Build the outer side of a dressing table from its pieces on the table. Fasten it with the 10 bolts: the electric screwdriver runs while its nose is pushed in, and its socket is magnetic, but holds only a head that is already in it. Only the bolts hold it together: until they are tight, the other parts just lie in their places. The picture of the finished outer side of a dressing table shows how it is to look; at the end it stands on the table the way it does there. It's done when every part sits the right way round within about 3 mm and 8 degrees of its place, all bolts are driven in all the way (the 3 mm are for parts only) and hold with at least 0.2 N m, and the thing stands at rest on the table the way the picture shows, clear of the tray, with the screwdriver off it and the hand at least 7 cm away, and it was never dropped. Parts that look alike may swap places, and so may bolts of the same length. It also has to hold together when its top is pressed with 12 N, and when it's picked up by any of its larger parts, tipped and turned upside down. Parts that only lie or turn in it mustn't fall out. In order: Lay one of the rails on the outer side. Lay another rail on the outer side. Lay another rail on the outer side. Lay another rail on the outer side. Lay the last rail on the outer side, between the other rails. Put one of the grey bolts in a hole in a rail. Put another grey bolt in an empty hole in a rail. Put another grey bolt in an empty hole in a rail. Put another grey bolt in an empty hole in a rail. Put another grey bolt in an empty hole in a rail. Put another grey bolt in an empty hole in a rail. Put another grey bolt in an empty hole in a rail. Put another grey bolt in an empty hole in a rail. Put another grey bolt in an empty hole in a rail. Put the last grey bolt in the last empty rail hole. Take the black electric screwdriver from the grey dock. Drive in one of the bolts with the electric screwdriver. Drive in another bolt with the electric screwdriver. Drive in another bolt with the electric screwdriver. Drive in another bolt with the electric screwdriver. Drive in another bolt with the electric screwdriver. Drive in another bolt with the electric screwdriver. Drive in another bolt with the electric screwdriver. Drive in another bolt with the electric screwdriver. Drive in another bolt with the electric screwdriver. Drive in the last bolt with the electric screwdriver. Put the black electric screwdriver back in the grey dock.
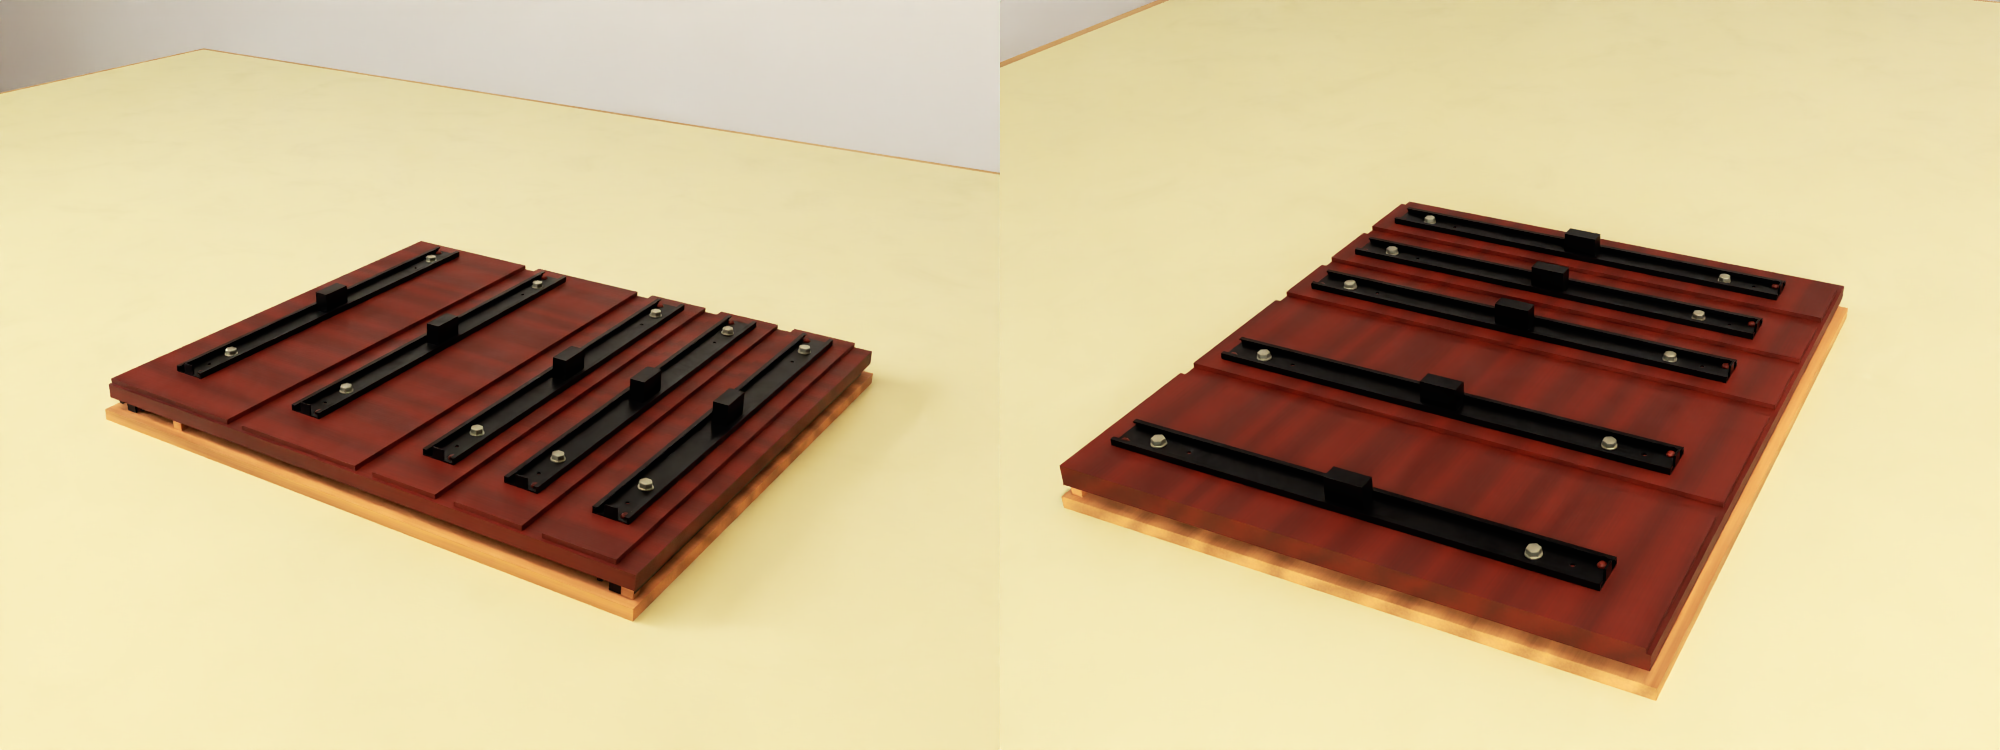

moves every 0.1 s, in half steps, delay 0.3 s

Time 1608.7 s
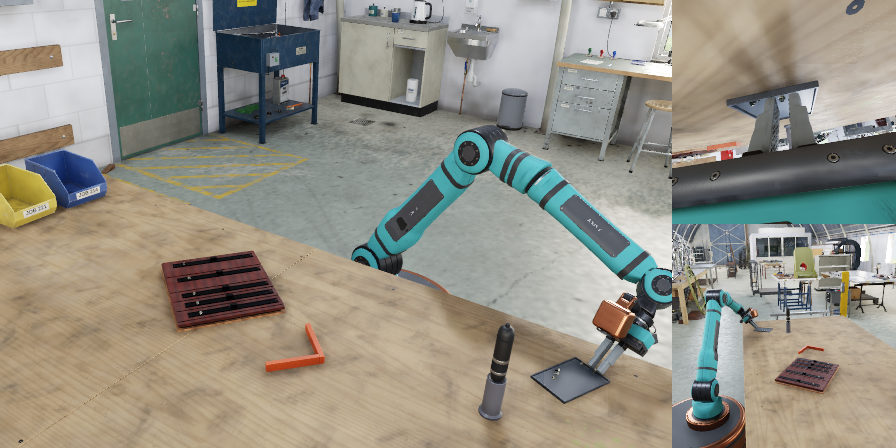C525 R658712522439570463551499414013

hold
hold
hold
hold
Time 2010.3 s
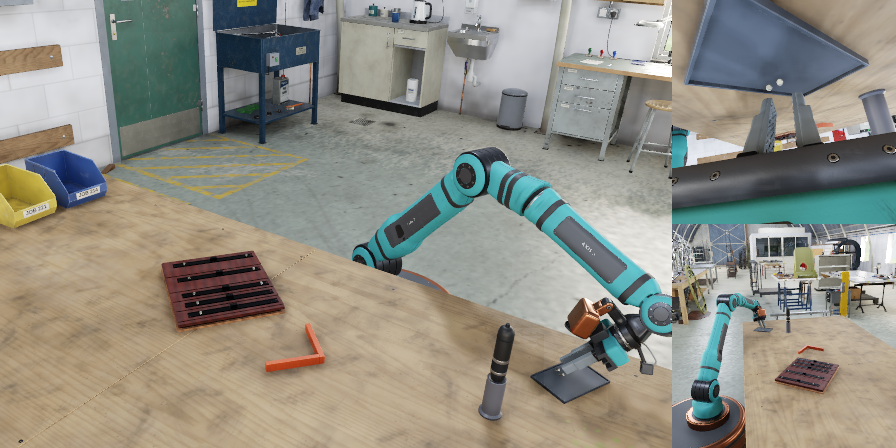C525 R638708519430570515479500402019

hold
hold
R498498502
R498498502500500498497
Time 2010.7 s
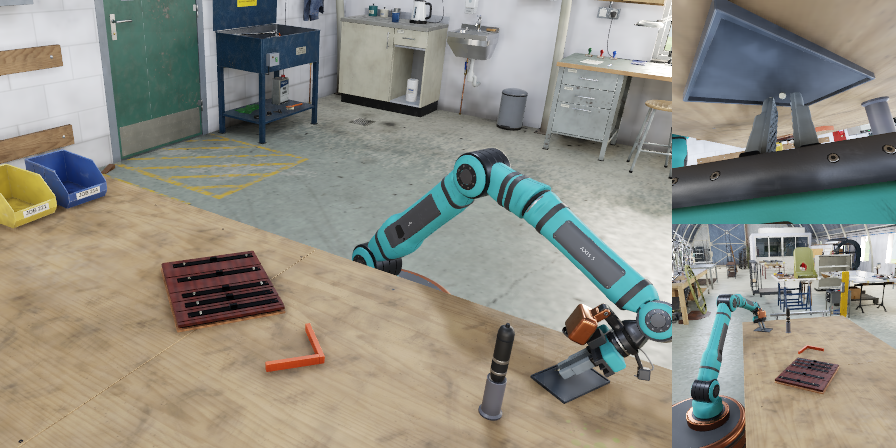C525 R637712519430570515479500402016

hold
R498498502498500500497
hold
R498498502500500500497
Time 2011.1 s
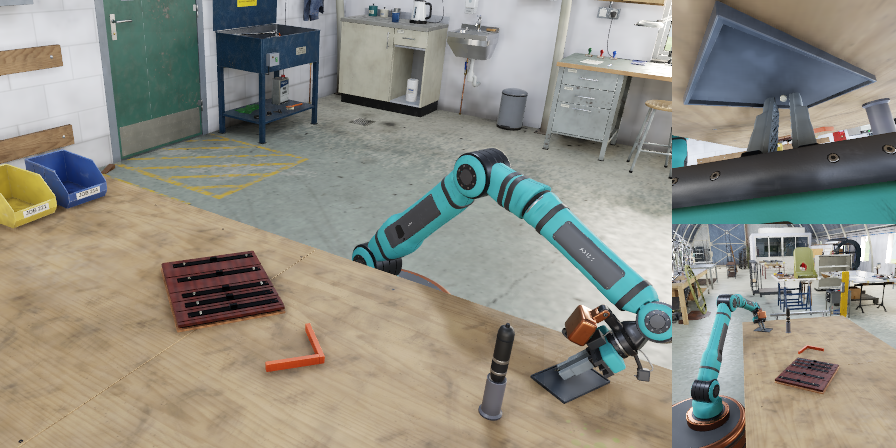C525 R637713519430570515479500402013

hold
R498498502500500500497
hold
hold
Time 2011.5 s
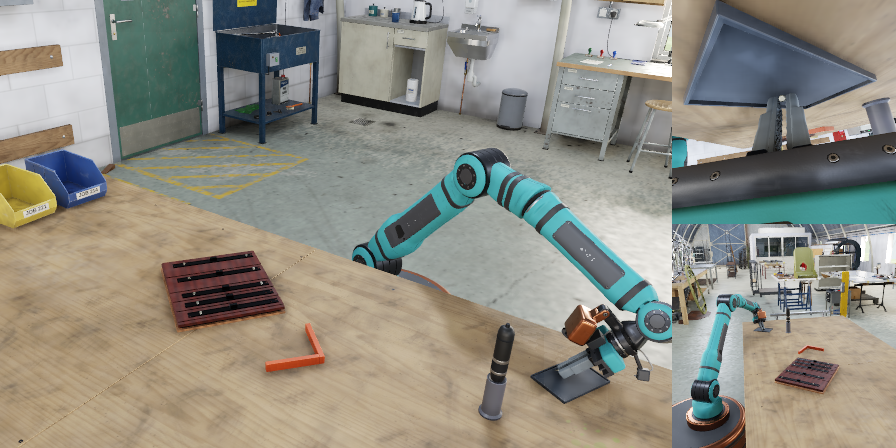C525 R637713519430570515479499402007

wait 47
R500496502500498498500
R503490503499494496500
R505482505498488492500
R514480509497478484500
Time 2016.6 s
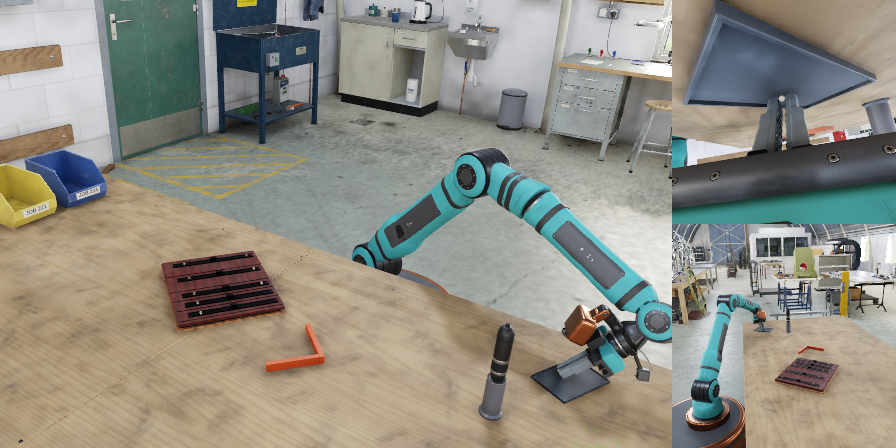C525 R637713519430570515479499402006

R523482514496468476500
R529490518498460472500
R532490519499456470500
R533492521501456470500
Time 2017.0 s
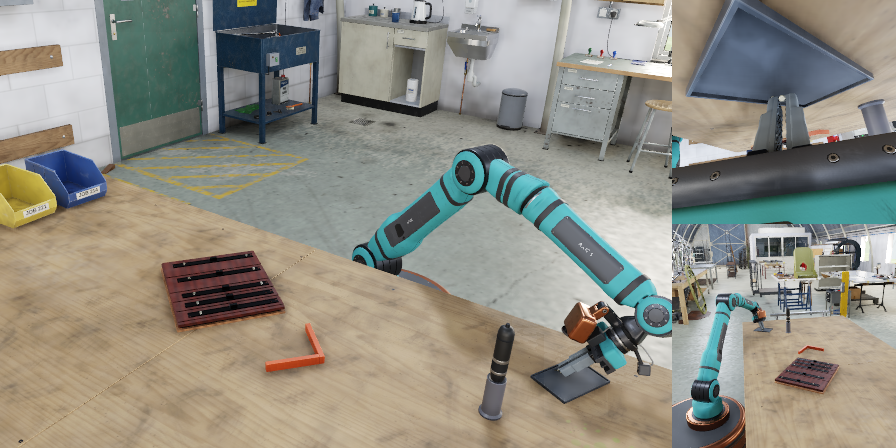C525 R638711520432573510485500401006

R533494523503456468500
R534494525505456468500
R535494526507456469500
R532494523506458473500
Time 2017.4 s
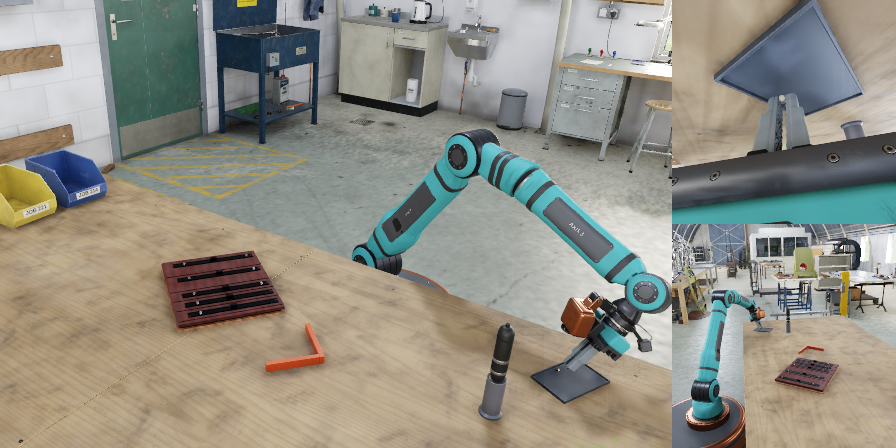C525 R643710523445583495509500400006

R529496523507462475500
R521498518507470481500
R515498515506478485500
R511498510504486491500
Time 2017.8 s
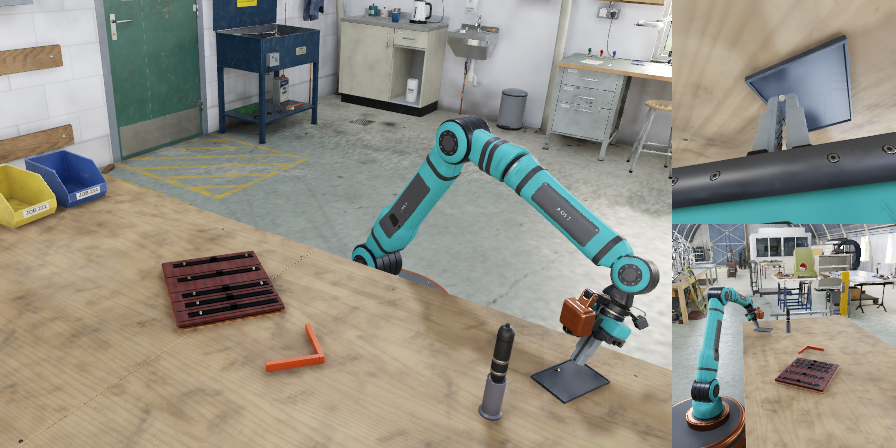C525 R649710526463592487534500406006

R505496507501490494500
R503496504500494496500
R500498504
hold
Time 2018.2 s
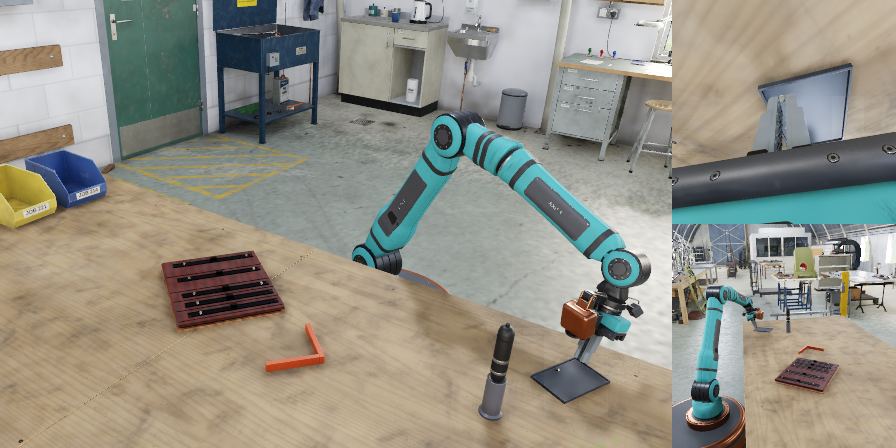C525 R652710529474595486548500412006

hold
R499498502
hold
hold
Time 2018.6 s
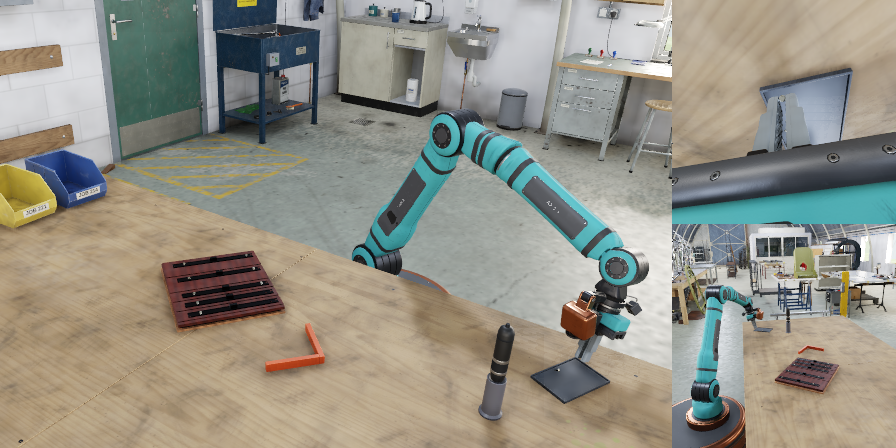C525 R652711529476596485550499414006

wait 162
R502498501
R504500500501502498500
R505504499
R503506499
R500506500
R499504502
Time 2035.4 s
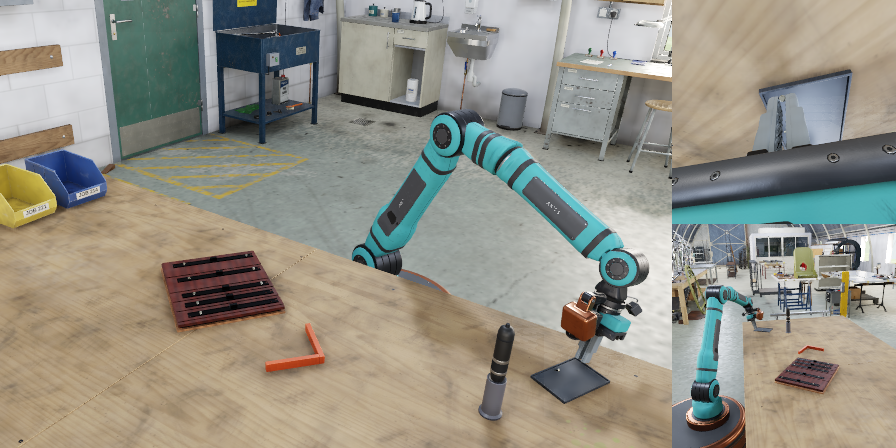C525 R653711529476596486550499413006

R499502502
hold
hold
R501498503
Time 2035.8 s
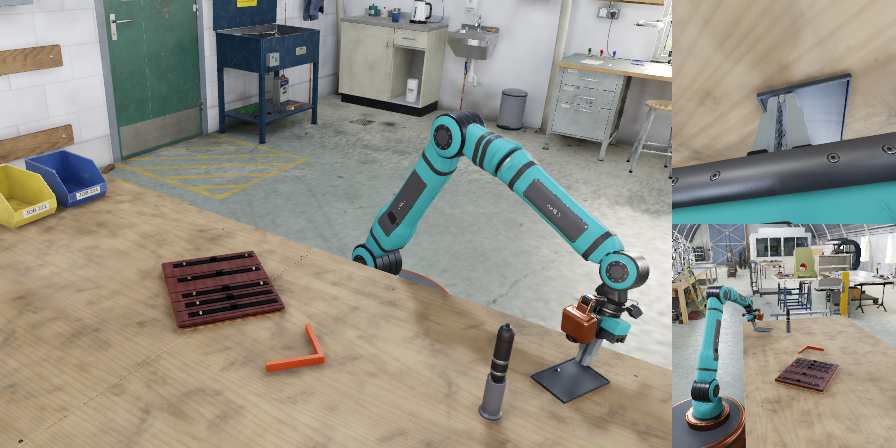C525 R653713528477596486549499413006

R501498503500500500505
hold
hold
hold
R499496502498500503500
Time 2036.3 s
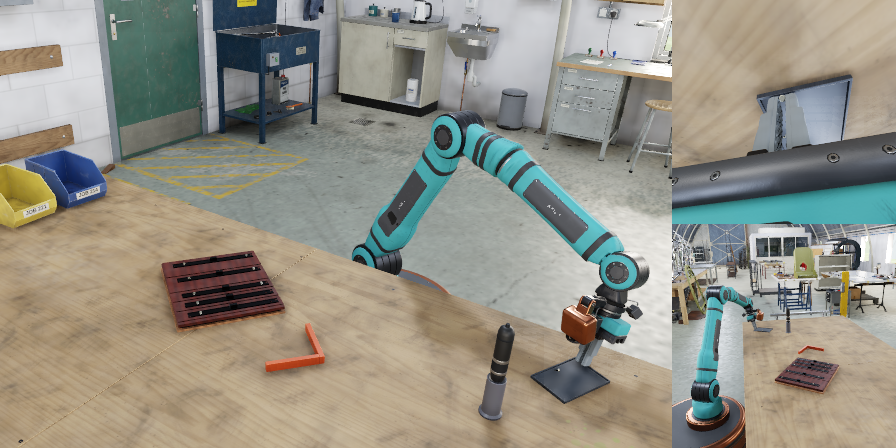C525 R653713529477596486549500413012

R501496503494500510500
R501496503489500519500
R502496504483500530500
R502494505478500534504
R503492506476500539500
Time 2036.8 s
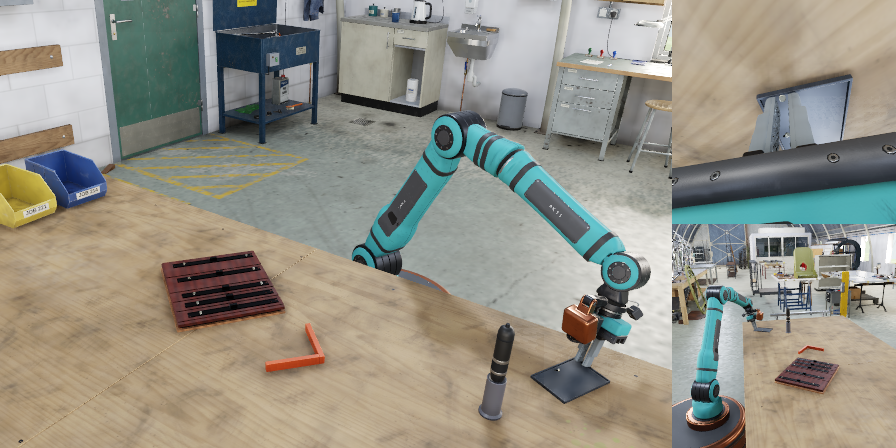C525 R653713528473595485549500413011

R503492506476502537497
R506492506479502537500
R504492505483502530500
R503492504487500523500
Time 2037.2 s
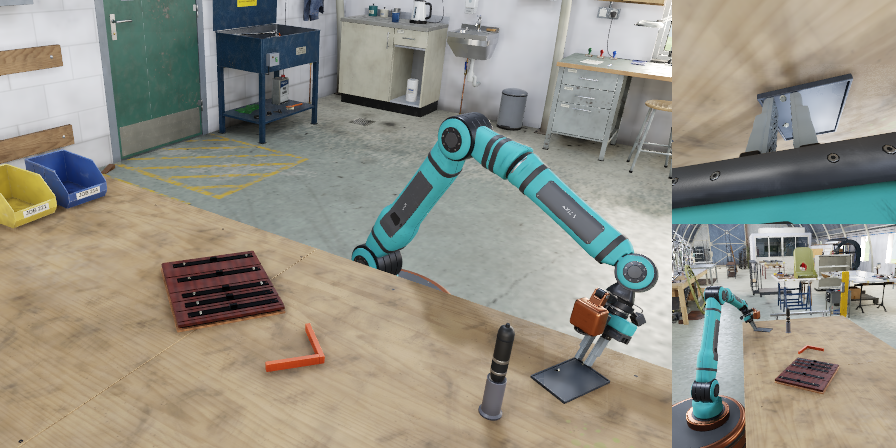C525 R653712529455586474550499413015

R501494503492500514500
R499494502495500509500
R500496500497500505500
R498496499498500503500
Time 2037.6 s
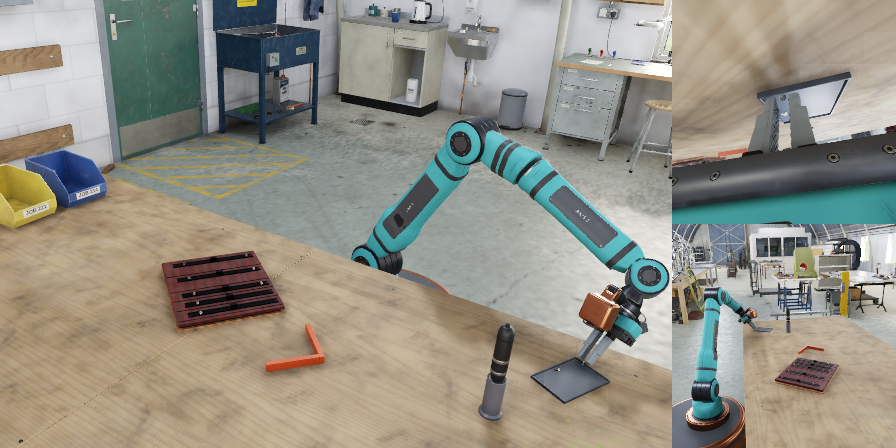C525 R654711529442574466549499413013

hold
R499496502499500502500
hold
hold
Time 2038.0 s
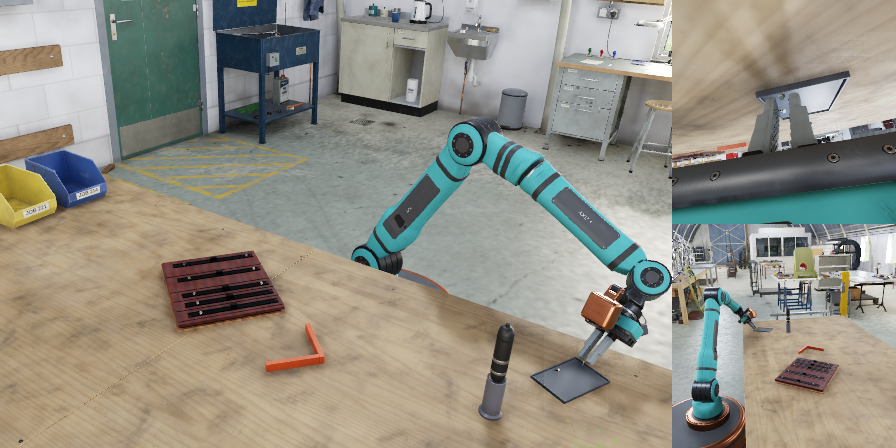C525 R654711529439571465549499413013

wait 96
R499498502498498499500
R496500503498494499503
R495500502
R496500500500494500496
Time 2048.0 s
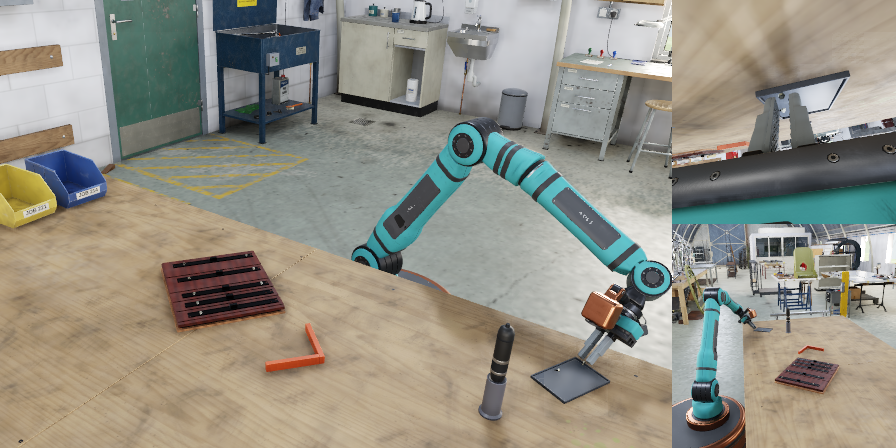C525 R654711529439571465549499413013

hold
hold
hold
hold
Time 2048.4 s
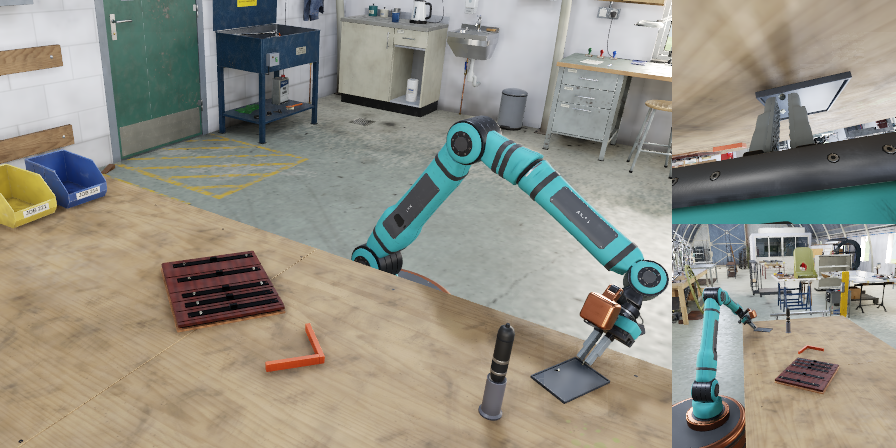C525 R654711529440571463552499415011

R498498503
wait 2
R500496504500500500497
hold
R501496503500500500497
hold
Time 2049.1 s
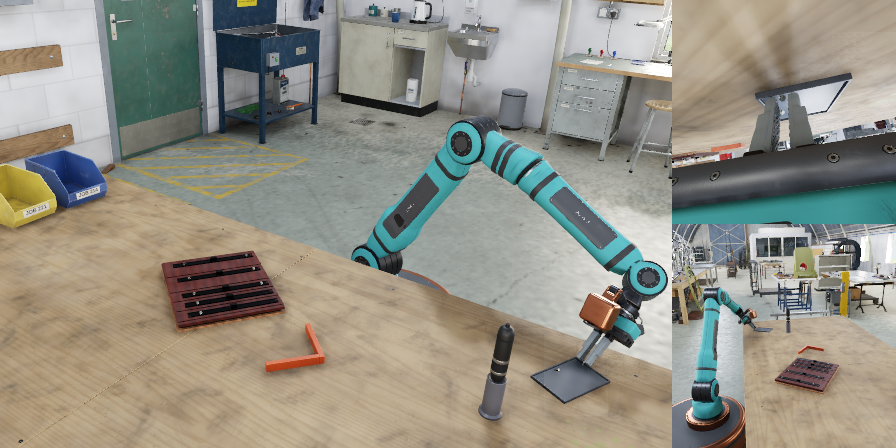C525 R653712529441571462552499415011

hold
hold
hold
hold
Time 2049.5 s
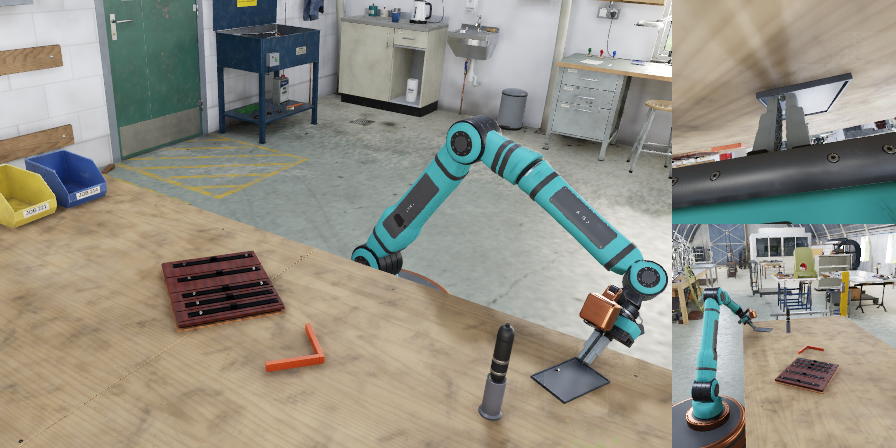C525 R654712529440571463552499415006

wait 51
R499488502
R499468502
R491444504500498500500
R467426512502492497500
R438428521503486495500
R410444531505478492500
R393468535507474490500
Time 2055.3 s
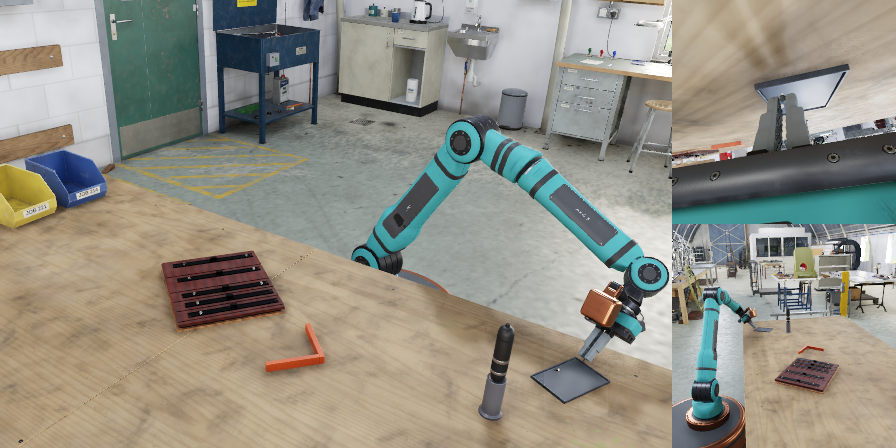C525 R653708529440571463553499415006

R381484536510472490500
R375494537510470490500
R374498538511470491500
R374502536509470490500
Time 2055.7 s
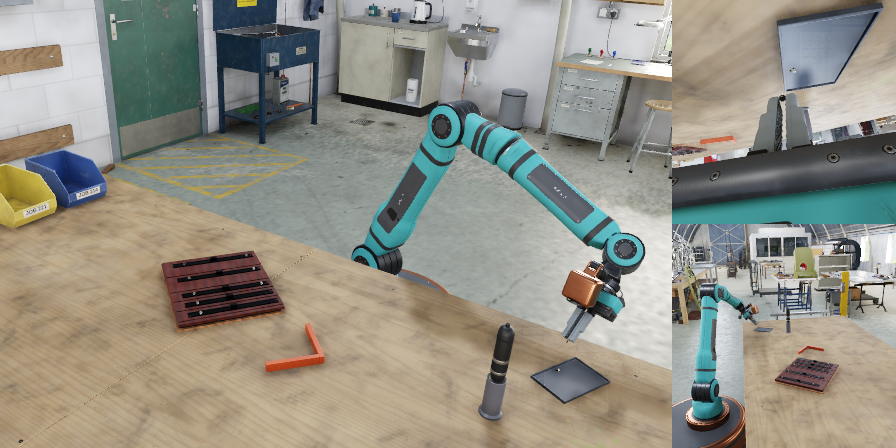C525 R640699533448575459561499421006

R375502539510470490500
R375502540513470491500
R377498540512470493500
R375498537512472493500
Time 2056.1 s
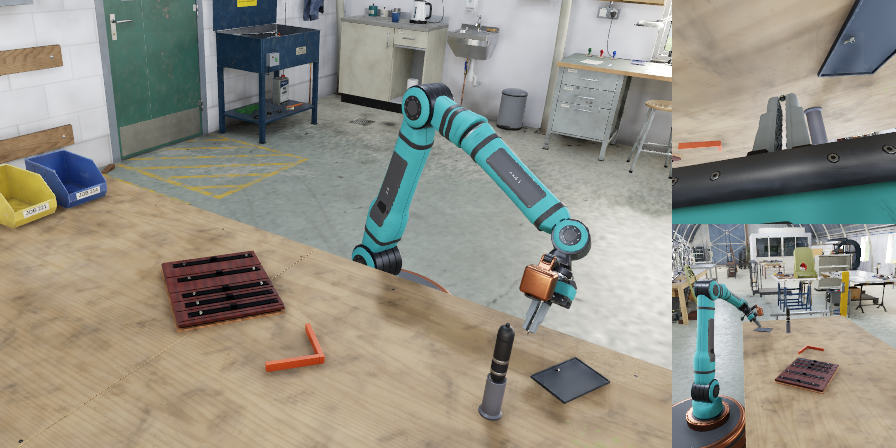C525 R619699538460580456574500433006

R374496535513472494500
R372496537513472494500
R372494543513470495500
R374494544513470495500
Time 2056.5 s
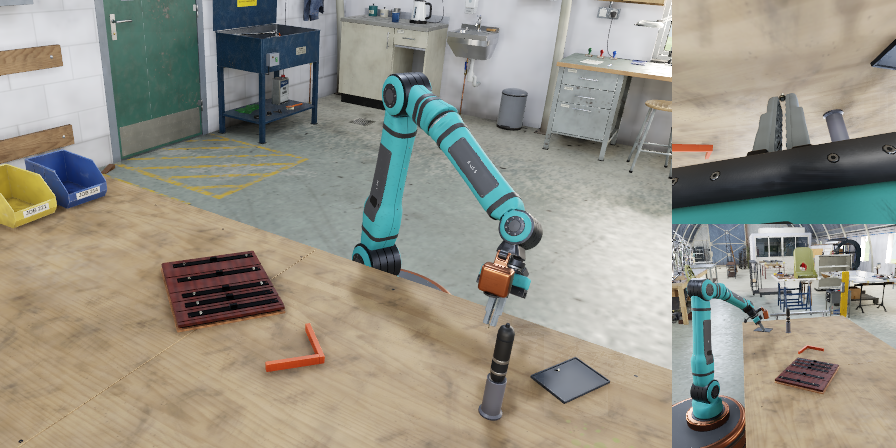C525 R601699544471585456584500445006

R374494542514470496500
R376496539514470497500
R375498537514470497500
R375500537514470498500
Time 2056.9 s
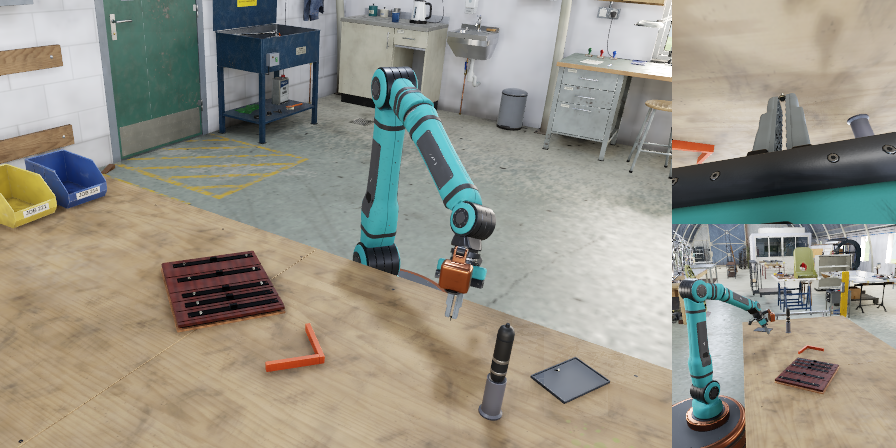C525 R577699551483590460593501463006

R372498540515470500500
R370498541515470501500
R371498540516472501500
R371500538516472500500
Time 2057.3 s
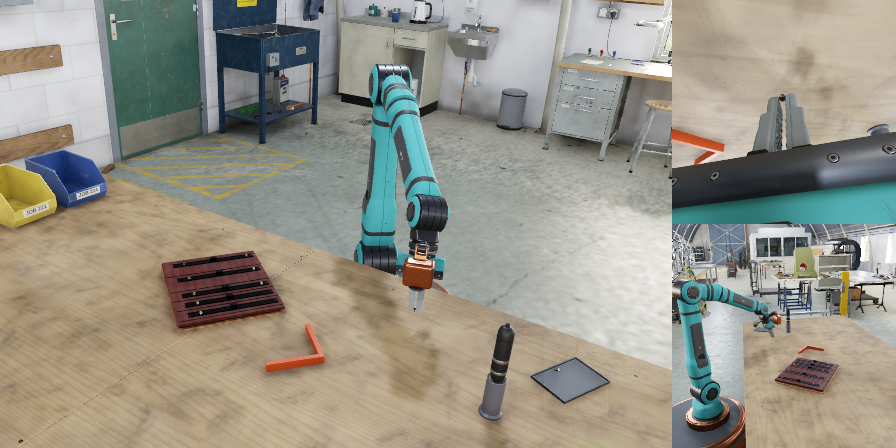C525 R556700557493594466598500480006

R372502535516470501500
R371500533514470504500
R369500536514470504500
R369498539516470505500
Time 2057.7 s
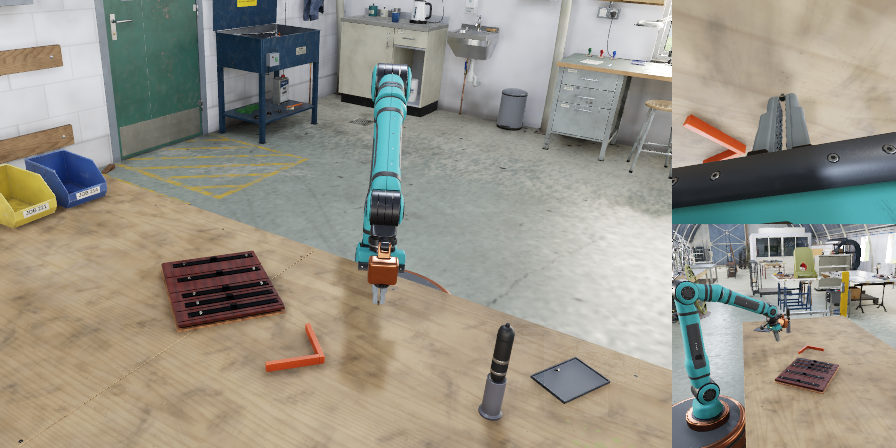C525 R535700564500597474600500497006

R368500544515470506500
R368498544517470507500
R366496546515470507500
R365496545517470508500
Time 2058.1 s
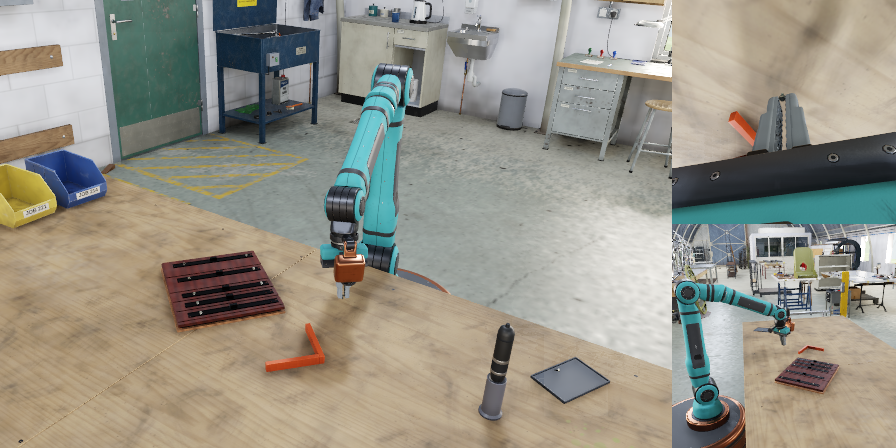C525 R516700569503598481599499513006

R364500543514470508500
R369504542516472508500
R382506537514474508500
R405510527512478508500
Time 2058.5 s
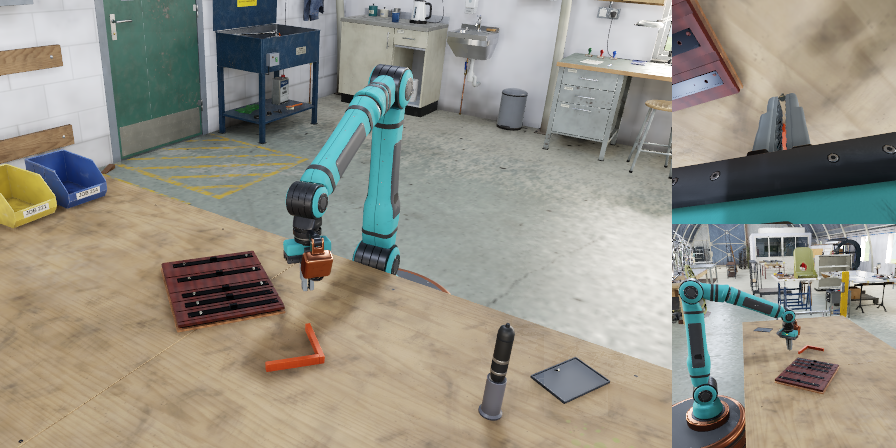C525 R491700577504599490595500533006

R439518519
R469524511504492505500
R490524506
R500518504
